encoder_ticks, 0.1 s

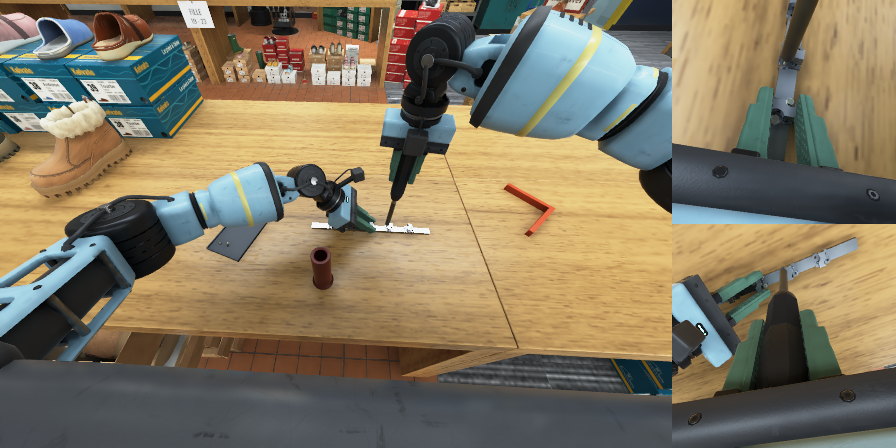R joints 126 24 -88 82 -85 95 68, 569 -113 947, -1 1 -100, -17 -99 -1, 27. L joints 98 17 -85 72 -73 46 -53, 567 -67 782, -1 -74 -67, -100 2 0, 19. Torso joints 365. Base. Camera 203 4 1259, 60 3 -80, 5 -100 0
3477,2321,1044,2985,1084,3127,2824,27,3160,2242,1084,2870,1214,2577,1449,19,365,0,0,2048

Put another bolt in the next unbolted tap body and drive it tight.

3476,2319,1044,2979,1086,3129,2821,0,3159,2243,1084,2871,1214,2576,1449,0,366,0,0,2048
